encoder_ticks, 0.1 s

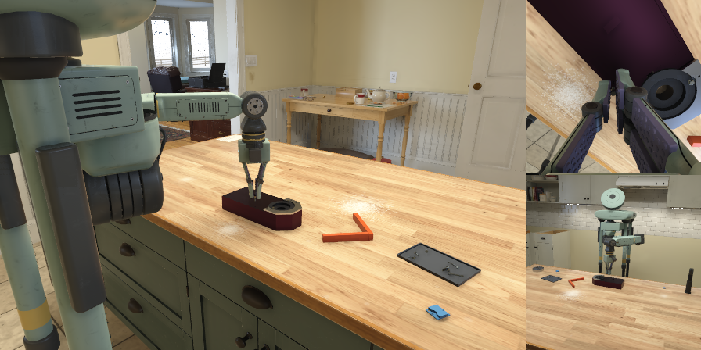R joints -73 99 88 108 81 89 -84, 681 155 851, 1 0 -100, 76 -65 1, 5. Torso joints 617. Base. Camera -4 -515 1222, 69 65 -32, 68 -73 -1
1213,3176,3044,3275,2971,3061,1089,5,617,0,0,2048

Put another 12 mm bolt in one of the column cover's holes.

1215,3170,3055,3273,2976,3058,1089,0,617,0,0,2048
